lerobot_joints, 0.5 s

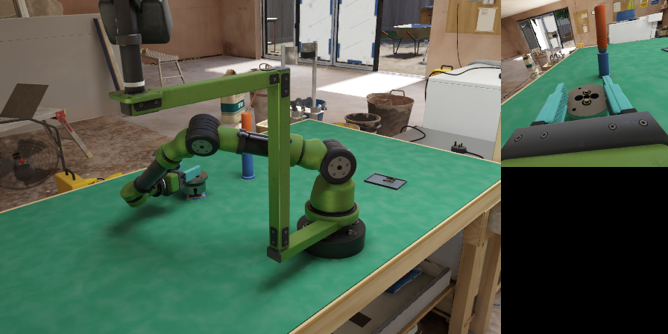R joints -55 71 -31 73 -82 106 -82, 470 100 95, 25 -97 -3, -97 -25 2, 59. Camera -605 806 596, 69 -62 -37, -67 -74 -3
{"j1.pos": -55.4, "j2.pos": 70.6, "j3.pos": -31.2, "j4.pos": 73.4, "j5.pos": -81.9, "j6.pos": 105.9, "j7.pos": -82.1, "grip.pos": 62}

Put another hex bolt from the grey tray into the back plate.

{"j1.pos": -54.9, "j2.pos": 67.8, "j3.pos": -30.4, "j4.pos": 75.2, "j5.pos": -83.1, "j6.pos": 106.4, "j7.pos": -82.4, "grip.pos": 66}
